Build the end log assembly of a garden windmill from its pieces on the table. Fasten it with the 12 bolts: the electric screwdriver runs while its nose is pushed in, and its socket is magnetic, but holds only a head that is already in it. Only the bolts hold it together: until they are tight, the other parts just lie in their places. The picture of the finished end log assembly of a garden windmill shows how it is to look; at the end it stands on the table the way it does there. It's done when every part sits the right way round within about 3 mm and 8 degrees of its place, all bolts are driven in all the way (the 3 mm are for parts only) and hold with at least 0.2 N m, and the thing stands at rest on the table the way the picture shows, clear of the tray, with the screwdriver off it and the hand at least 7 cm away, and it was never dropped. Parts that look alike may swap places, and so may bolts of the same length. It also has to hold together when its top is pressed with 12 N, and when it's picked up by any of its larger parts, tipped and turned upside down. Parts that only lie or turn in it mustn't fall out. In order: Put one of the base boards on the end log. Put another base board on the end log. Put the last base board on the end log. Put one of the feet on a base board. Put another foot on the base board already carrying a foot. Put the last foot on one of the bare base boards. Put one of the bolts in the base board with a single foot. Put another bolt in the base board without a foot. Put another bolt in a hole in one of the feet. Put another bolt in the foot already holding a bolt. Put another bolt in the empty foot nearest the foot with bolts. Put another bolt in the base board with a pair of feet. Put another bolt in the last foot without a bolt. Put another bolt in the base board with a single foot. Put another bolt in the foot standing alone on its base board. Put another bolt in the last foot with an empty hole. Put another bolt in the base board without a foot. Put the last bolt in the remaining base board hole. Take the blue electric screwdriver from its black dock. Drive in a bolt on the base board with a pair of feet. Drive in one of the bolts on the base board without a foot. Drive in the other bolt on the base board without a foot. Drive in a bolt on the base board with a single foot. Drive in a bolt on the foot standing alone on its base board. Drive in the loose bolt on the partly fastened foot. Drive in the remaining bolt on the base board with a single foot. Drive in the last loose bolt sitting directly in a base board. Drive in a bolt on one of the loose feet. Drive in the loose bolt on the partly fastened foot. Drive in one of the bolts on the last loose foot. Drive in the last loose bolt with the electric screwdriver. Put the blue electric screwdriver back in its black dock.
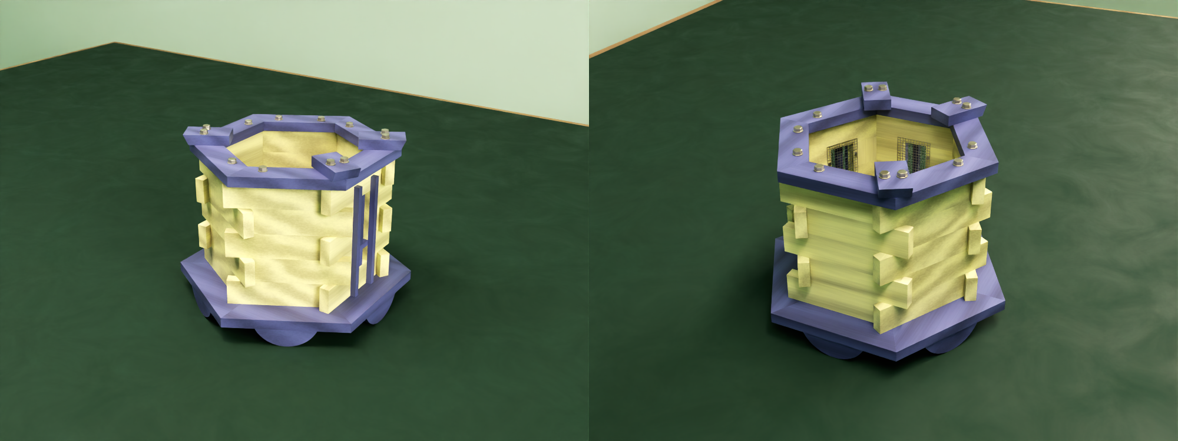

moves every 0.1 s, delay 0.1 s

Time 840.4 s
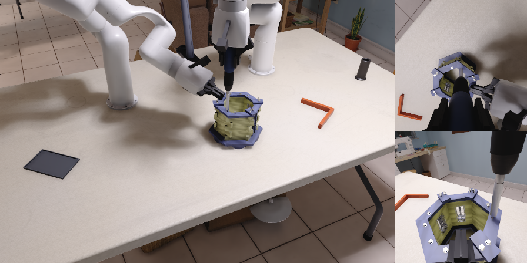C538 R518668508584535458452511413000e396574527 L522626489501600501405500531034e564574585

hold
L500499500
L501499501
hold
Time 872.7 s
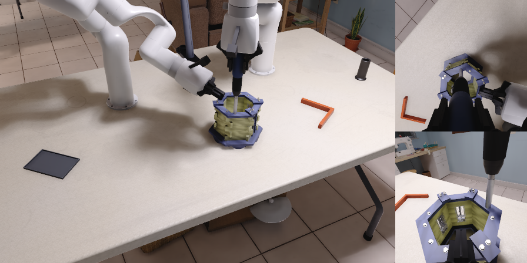C538 R518668508584535458452511413000e396574527 L528629486500600500405500531034e565574586

hold
hold
hold
L500506500
L500500500
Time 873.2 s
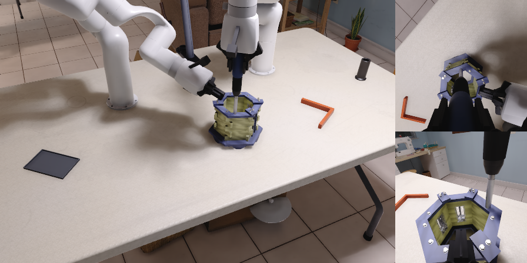C538 R518668508584535458452511413000e396574527 L528629486500600500405500531034e565574586

L500494500
L501490500
L501486501
L502482501
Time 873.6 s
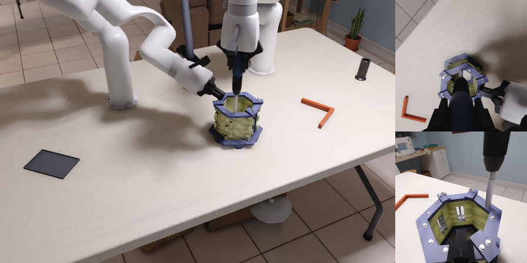C538 R518668508584535458452511413000e396574527 L528628486500600501405500532034e565574585

L504485500
L511491499
L519494498
L526496498
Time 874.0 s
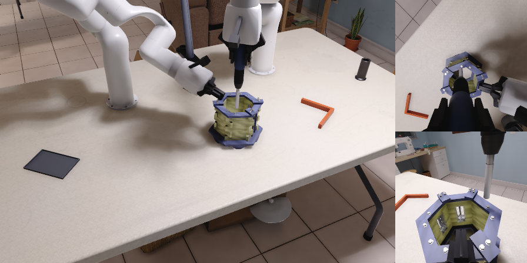C538 R518668508584535458452511413000e396574527 L530622486500600501405500532034e565574585

L524499500
L520501500
L511502500
L504502500
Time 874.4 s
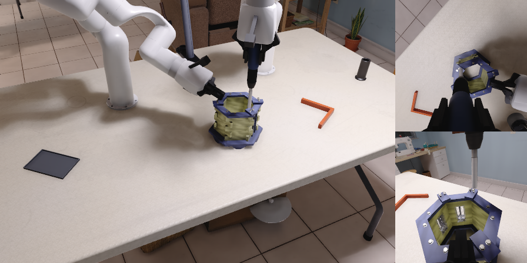C538 R518668508584535458452511413000e396574527 L540622486500600501405500531034e568573587

L501503500
hold
hold
hold
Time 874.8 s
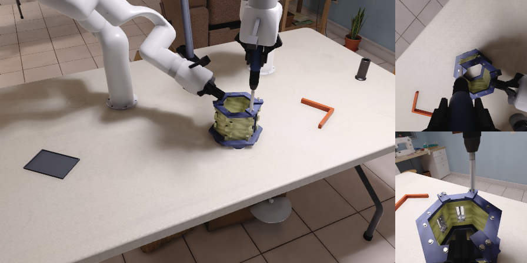C538 R518668508584535458452511413000e396574527 L541623486500600501405500531034e568573588

hold
hold
hold
hold
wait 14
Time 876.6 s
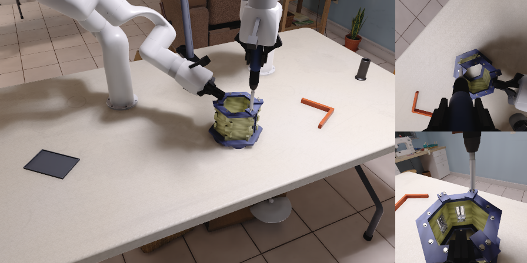C538 R518668508584535458452511413000e396574527 L541623486500600501405500531034e568573588

hold
hold
hold
hold
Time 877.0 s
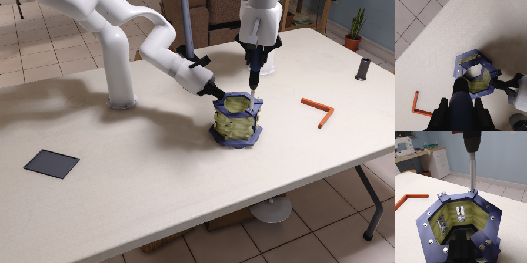C538 R518668508584535458452511413000e396574527 L541623486500600501405500531034e568573588

hold
hold
hold
hold
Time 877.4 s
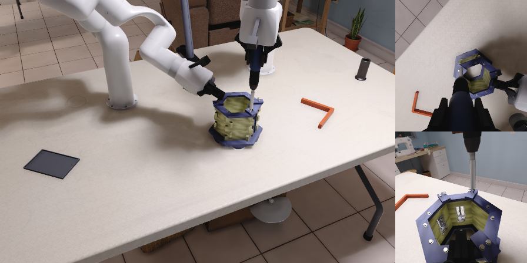C538 R518668508584535458452511413000e396574527 L541623486500600501405500531034e568573588

hold
hold
hold
hold
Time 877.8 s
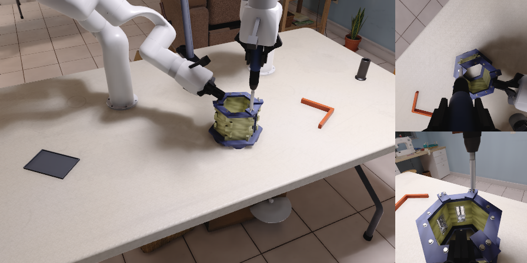C538 R518668508584535458452511413000e396574527 L541623486500600501405500531034e568573588

hold
hold
hold
hold
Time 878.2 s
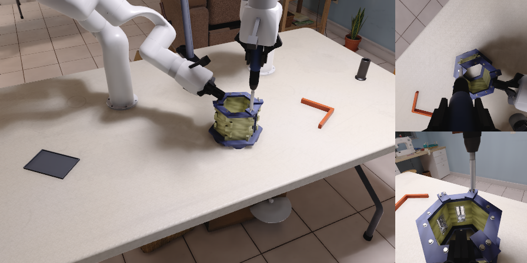C538 R518668508584535458452511413000e396574527 L541623486500600501405500531034e568573588

hold
hold
hold
hold
hold
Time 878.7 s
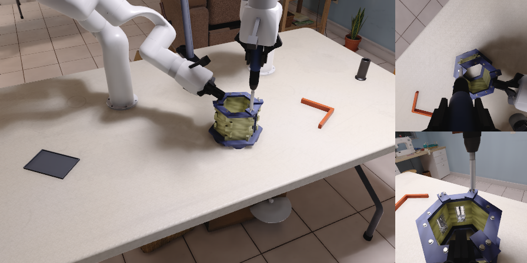C538 R518668508584535458452511413000e396574527 L541623486500600501405500531034e568573588

hold
hold
hold
L499499499
